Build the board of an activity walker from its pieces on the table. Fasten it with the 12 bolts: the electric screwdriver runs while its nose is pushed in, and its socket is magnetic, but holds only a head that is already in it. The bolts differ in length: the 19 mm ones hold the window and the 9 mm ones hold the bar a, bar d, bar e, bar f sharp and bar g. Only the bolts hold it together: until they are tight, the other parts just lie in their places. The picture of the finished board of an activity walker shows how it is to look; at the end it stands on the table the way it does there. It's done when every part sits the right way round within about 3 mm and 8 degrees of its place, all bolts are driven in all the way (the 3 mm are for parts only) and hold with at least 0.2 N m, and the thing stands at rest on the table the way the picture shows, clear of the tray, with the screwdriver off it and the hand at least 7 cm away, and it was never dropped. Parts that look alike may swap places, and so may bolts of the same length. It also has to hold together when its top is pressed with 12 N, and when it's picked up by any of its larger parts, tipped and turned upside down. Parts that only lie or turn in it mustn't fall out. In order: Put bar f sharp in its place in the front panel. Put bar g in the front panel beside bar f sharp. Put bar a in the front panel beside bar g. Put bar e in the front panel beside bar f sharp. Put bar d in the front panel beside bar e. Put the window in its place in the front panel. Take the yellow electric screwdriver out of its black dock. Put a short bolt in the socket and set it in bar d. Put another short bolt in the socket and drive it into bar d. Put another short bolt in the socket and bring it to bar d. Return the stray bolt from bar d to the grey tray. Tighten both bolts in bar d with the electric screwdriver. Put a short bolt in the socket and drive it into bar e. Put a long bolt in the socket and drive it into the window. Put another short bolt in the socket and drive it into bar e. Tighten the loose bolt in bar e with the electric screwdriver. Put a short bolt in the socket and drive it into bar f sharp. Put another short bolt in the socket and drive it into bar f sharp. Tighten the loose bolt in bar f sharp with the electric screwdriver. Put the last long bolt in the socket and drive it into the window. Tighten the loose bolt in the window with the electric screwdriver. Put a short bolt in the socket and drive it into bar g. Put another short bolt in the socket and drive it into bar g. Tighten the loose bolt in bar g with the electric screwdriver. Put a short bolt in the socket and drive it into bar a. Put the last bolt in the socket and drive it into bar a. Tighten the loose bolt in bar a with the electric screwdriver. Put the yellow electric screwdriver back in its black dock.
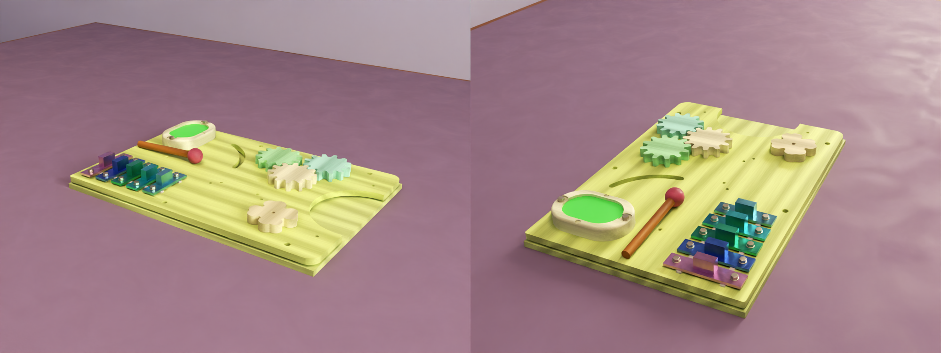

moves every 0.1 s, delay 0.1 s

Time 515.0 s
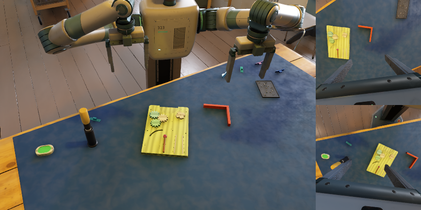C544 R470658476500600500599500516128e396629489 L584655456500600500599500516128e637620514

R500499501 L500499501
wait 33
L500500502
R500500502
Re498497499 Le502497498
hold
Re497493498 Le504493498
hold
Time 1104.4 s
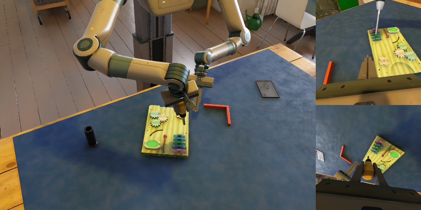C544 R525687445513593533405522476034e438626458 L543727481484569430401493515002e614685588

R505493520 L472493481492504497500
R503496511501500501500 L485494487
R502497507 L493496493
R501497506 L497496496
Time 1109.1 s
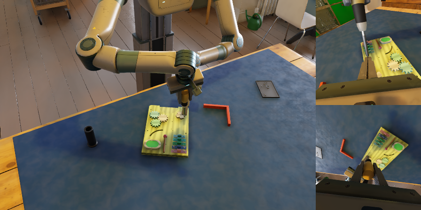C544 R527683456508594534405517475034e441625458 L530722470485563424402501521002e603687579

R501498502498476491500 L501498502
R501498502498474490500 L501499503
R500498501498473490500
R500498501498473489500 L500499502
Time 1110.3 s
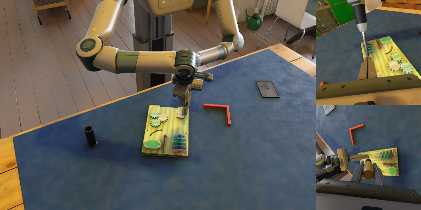C544 R527683455509594534464535414034e440626458 L531721470485562423402501521002e604687579

R500498501497472489500
R500498501497474490500
R500498501498482493500 L501499501
L501499502
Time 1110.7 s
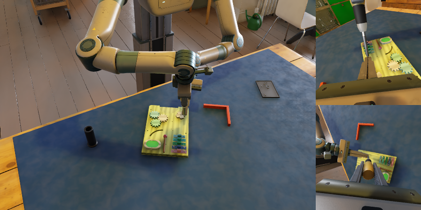C544 R527683455509594534496535406034e440626458 L530721470485562423402501521002e604687579

hold
hold
L500499502
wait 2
R501498501
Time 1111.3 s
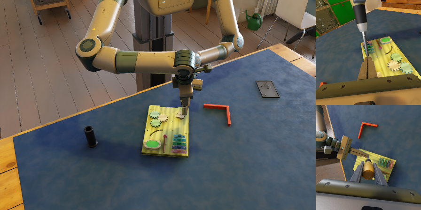C544 R527683455509593534505534406034e440626458 L530721470484562423402501521002e604687579

hold
hold
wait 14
L500499501500500500514
L500499501500500500507
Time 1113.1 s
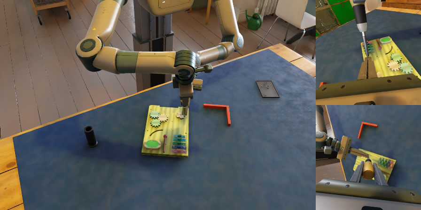C544 R527683455509593534505534406034e440626458 L530721470485562423402501521002e604687579

hold
hold
L501499503
L503498508
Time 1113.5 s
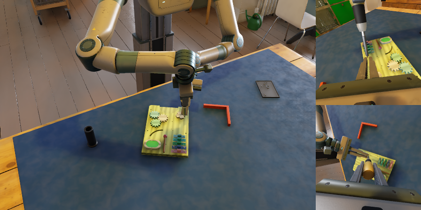C544 R527683455509594534505533406034e440626458 L530721470485563424402501521008e604687579

R500497501 L509497516501498502504
R499494499 L522498526505494507500
R497493494497500501500 L537500532509488512500
R493495487492500502500 L552502533514482517500
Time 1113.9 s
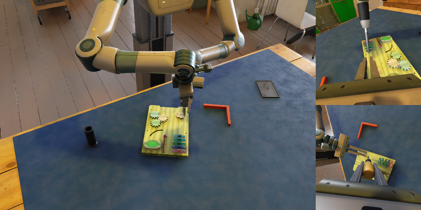C544 R527683455509594534505534406034e440626458 L534721475485564425402497517012e606687582

R489501481488500503500 L559504531517478520500e527496533
R485507476484500504500 L563505529518475521500
R483512473482500504500 L563505528519474521500
R482514473481500504500 L563505530518472520500
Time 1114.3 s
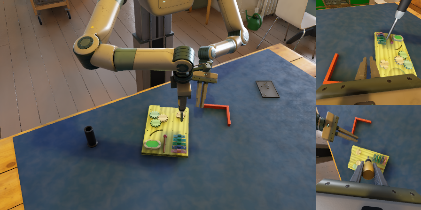C544 R523684448506598521504521402034e438624458 L553722485486574434404474491012e615686593

R484516476483500503500 L564505531518471519500e522492526
R488520482486500503500 L564505532518470518500
R492521488490500502500 L566504531518470516500
R497518494 L567503529518469515500e518490518
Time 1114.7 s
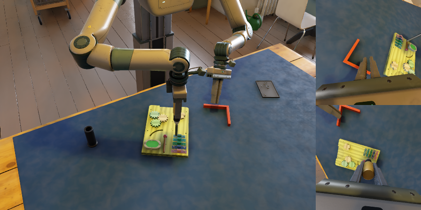C544 R519690441502600503503502400034e434624459 L573724494489584446420460455012e622683602

R499513498 L568503528518468514500
R500507501 L567503529518467513500
R500503502 L566503530517467511500e514491512
L565503531517467510500
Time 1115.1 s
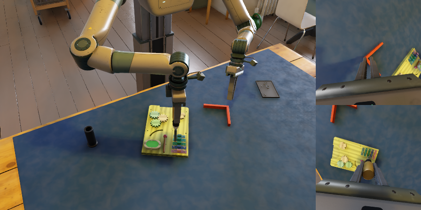C544 R518695439501600499504499400034e434626460 L595726503491591460448462424012e629680608

L564504532517466508500
L566504532517465507500
L566504531516465506500e509492503
L566503530516464504500
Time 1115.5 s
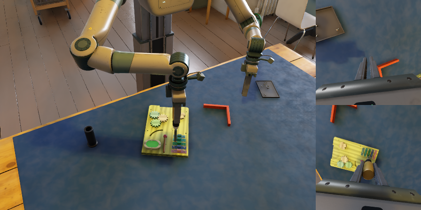C544 R518695440502600499504499400034e434626460 L616727513494597475485475404012e633677612

L564503530516464503500
L562502529515465501500
L558505528514467500500
L550511524512472499500
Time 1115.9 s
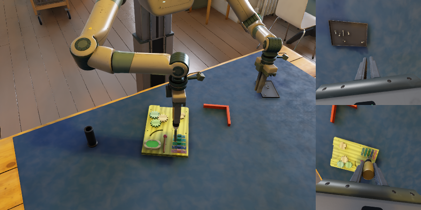C544 R518695440502600499504499400034e434626460 L637729522497599491524492403012e636674613

L538517519509478499500
L523519512
L511518507503494499500
L503511503501498499500e495505497
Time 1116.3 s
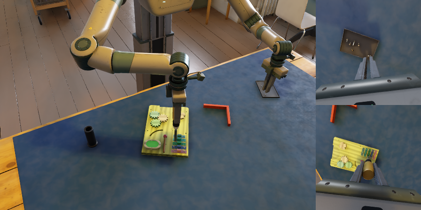C544 R518695440501600499504499400034e434626460 L649734527498600500546501411012e638673612

hold
hold
hold
hold
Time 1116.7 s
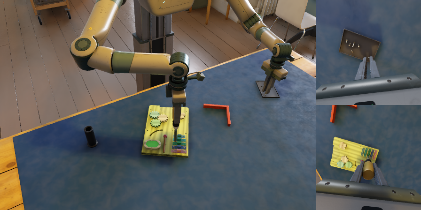C544 R518695440501600499504499400034e434626460 L650736528499600500547501412012e637674612

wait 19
L500501500
R499499501 L500503500499499499500
L500506499
R499500501 L500506500
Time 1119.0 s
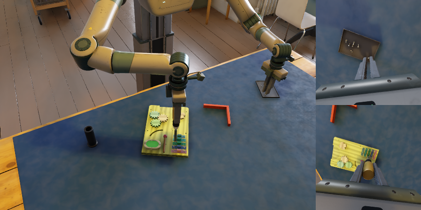C544 R518695440501600499504499400034e434626460 L650737528499600500547500412012e636674612

L500506500
R500500501 L500505500500500500500
R500500501 L500504501
R499500501 L500502501
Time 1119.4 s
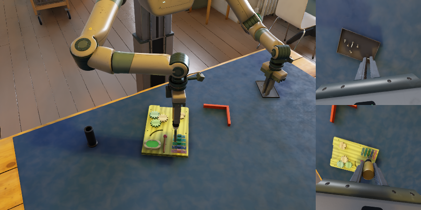C544 R518696440502600499504499400034e434627460 L650739527499600500548500412012e636675612

L500501501
L500501501
L499501501
L499502500
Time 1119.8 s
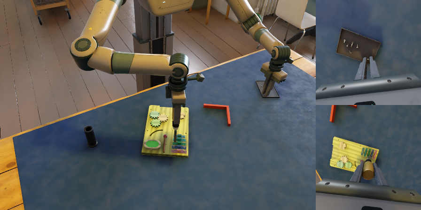C544 R518696440502600499504499400034e434627460 L650740527499600500548500412012e636675612

hold
L500502501
L500499501
hold
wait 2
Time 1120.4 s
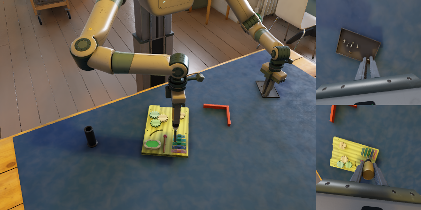C544 R518696440502600499504499400034e434627460 L650740527499600500547500412012e635675612

hold
hold
L500499501500500500488
hold
hold
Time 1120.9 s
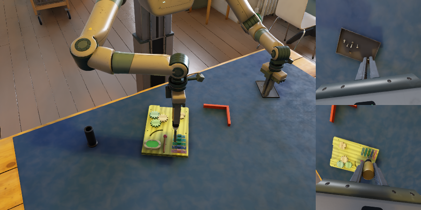C544 R518696440502600499504499400034e434627460 L650739527499600499548500412000e636675612

L499501501
hold
hold
hold
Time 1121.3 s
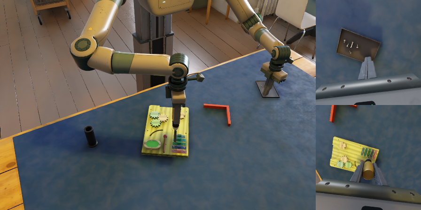C544 R518696440502600499504499400034e434627460 L650740527499600500548500412000e636675612

hold
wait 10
L499501501500500500514
L499501501500500500512
hold
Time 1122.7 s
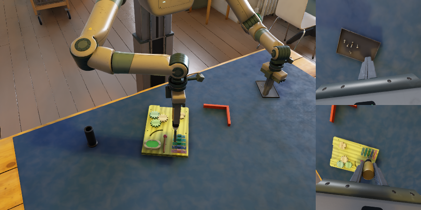C544 R518696440502600499504499400034e434627460 L650740527499600500548500412004e636675612

hold
hold
L500496501
L499493501
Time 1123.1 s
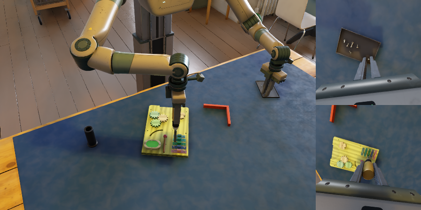C544 R518696440501600499504499400034e434627460 L650740527499600500548500412012e635675612

L500490501
L499490501
hold
hold
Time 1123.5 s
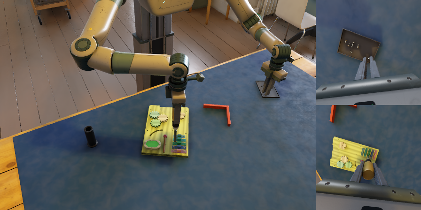C544 R518696440501600499504499400034e434627460 L650737527499600500548500412012e636674612

hold
L500498501
hold
hold
hold
L499499500
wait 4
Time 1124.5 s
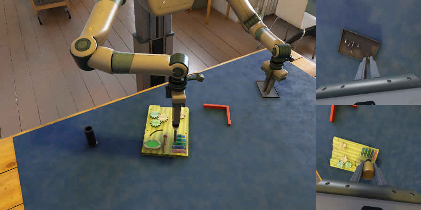C544 R518696440501600499504499400034e434627460 L650737527499600500548500412012e636674612

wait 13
L500500501
L500502501
L499504501500501500500
L499505500
L499504500
L500503500
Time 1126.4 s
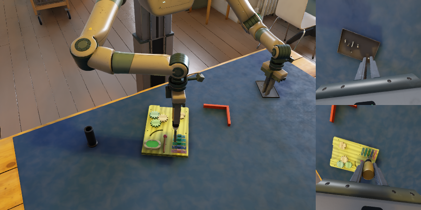C544 R518696440501600499504499400034e434627460 L650738527499600500547500412012e636674612

L500502501
hold
L500501502
L500501501
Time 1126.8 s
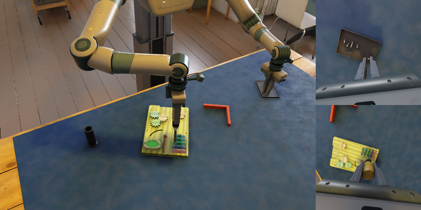C544 R518696440501600499504499400034e434627460 L650739527499600500547500412012e636675611

L500501501
L499501501
L499502501
hold
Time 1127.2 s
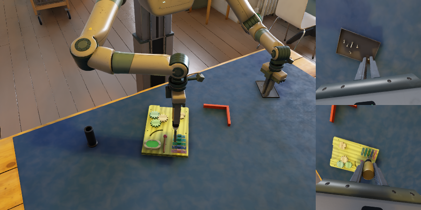C544 R518696440501600499504499400034e434627460 L650740527499600500547500412012e636675612

L500499501
hold
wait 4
L499499501500500500488
hold
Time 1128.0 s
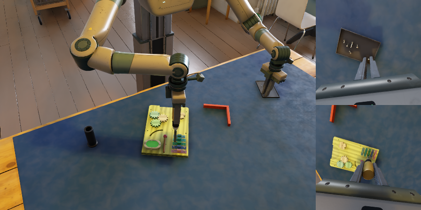C544 R518696440501600499504499400034e434627460 L650740527499600500547500412011e636675612

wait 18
L500499500
L500495501499502500500
L501492501499505500500
L503492503500513500500
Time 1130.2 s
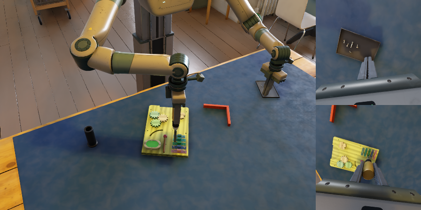C544 R518696440501600499504499400034e434627460 L650739527499600500546500411002e636675612

L504494505500522500500
L506497506500530500500
L507498508500535500500
L508499508500537500500
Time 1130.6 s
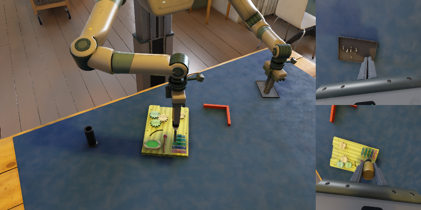C544 R518696440502600499504499400034e434627460 L651738528499600500523500403002e639671613

L508499508500538500500
L508499508500538500500
L507499508500537501500
L507498508500535500500e511488504
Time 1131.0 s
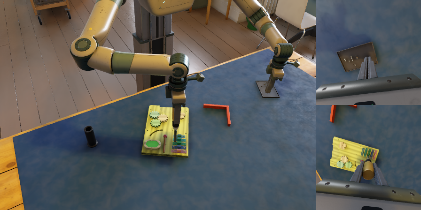C544 R518696440501600499504499400034e434627460 L654738531500600500481500402002e645666615

L505499506499531501500
L504503505500523500500
L502506504500514500500
L501506502500507500500
